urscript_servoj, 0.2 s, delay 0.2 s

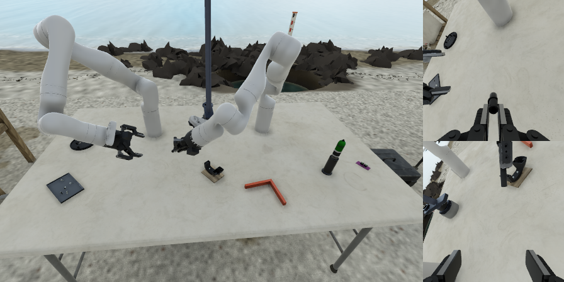R joints -46 46 -30 98 -15 79 96, 379 -329 170, -35 71 -61, 83 -7 -56, 78. L joints 21 51 -22 72 -32 63 -27, 426 -159 182, -41 -57 -71, -24 82 -52, 11. Camera 1085 -99 741, -78 9 -62, 9 100 2
servoj([-0.8043, 0.8049, -0.5290, 1.7109, -0.2552, 1.3871, 1.6755]) # right
rq_move(22) # right
servoj([0.3696, 0.8890, -0.3839, 1.2600, -0.5548, 1.1028, -0.4655]) # left
rq_move(223) # left

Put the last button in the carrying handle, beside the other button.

servoj([-0.9456, 0.6763, -0.4551, 1.8261, -0.1173, 1.3058, 1.7559]) # right
servoj([0.4244, 0.7644, -0.3261, 1.3349, -0.2818, 1.0742, -0.2371]) # left
rq_move(255) # left
